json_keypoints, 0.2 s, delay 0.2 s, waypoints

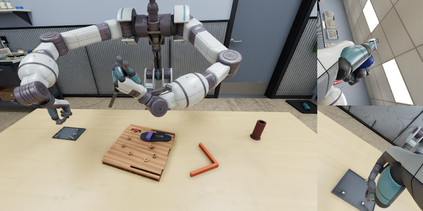R 659 -453 85, 5 -1 -100, -100 0 -5, 0, tips 24 48 133, 28 67 135, 9 55 79. L 705 -83 426, -46 -51 72, -87 43 -25, 0, tips 86 -117 98, 31 -43 89, 7 -42 75. Base. Camera 1233 127 550, -85 -9 -52, -8 100 -3
{"right": {"points": [652.9, -451.4, 205.0, 669.1, -453.1, 85.7, 649.2, -453.0, 84.7], "thumb": [24.2, 48.2, 133.0], "index": [27.8, 66.6, 135.3], "middle": [8.9, 55.4, 79.0]}, "left": {"points": [760.7, -21.8, 339.3, 696.4, -78.9, 423.5, 713.7, -87.5, 428.5], "thumb": [85.9, -117.0, 97.6], "index": [30.9, -43.1, 89.3], "middle": [7.5, -42.1, 74.7]}, "base": [0.0, 0.0, 0.000]}

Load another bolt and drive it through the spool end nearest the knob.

{"right": {"points": [639.6, -422.7, 212.1, 676.2, -419.9, 97.4, 657.2, -424.7, 93.0], "thumb": [24.5, 51.9, 131.7], "index": [28.1, 62.4, 132.2], "middle": [8.9, 55.4, 78.9]}, "left": {"points": [760.2, -21.0, 340.5, 695.6, -78.6, 424.2, 712.8, -87.5, 429.0], "thumb": [83.8, -118.2, 98.2], "index": [30.9, -43.5, 83.9], "middle": [7.7, -45.5, 69.9]}, "base": [0.5, 0.0, 0.000]}
